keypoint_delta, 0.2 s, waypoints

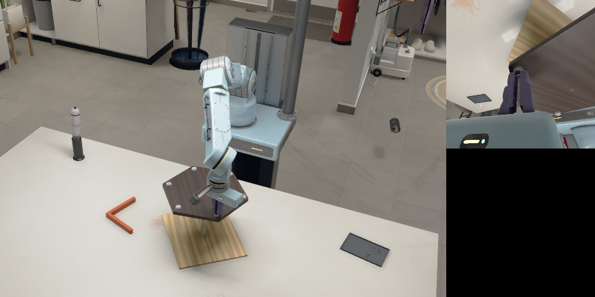R 40 1045 1226, 0 100 0, -83 0 55, 6. Base. Camera 1266, 3 56 83, 100 -6 0

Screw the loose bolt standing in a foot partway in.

R502501497494500504504500497
